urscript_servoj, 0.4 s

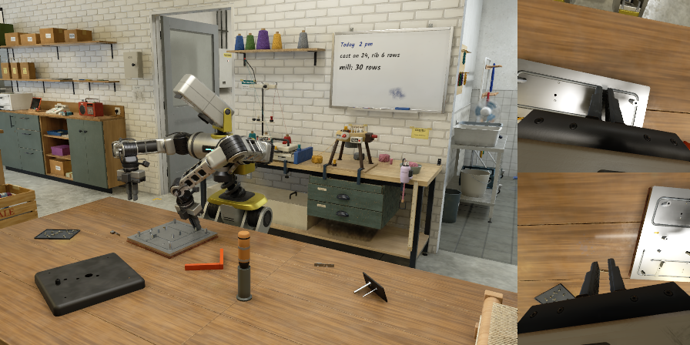R joints 78 61 -72 121 89 -99 49, 372 -239 141, 1 0 -100, -18 98 0, 17. L joints 105 11 -128 104 126 -62 63, 292 43 37, -41 6 -91, 13 99 0, 7. Torso joints 337. Base. Camera 1572 1087 666, -84 -49 -24, -50 86 0
servoj([1.3624, 1.0681, -1.2621, 2.1194, 1.5498, -1.7279, 0.8567]) # right
rq_move(216) # right
servoj([1.8375, 0.1846, -2.2309, 1.8103, 2.1980, -1.0804, 1.0970]) # left
rq_move(238) # left
set_torso([0.337])
set_base([0.000, 0.000, 0.0000])

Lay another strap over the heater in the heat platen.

servoj([1.8355, 0.1838, -2.2317, 1.8094, 2.1965, -1.0791, 1.0973]) # left
rq_move(203) # left
set_base([0.000, 0.000, 0.0005])
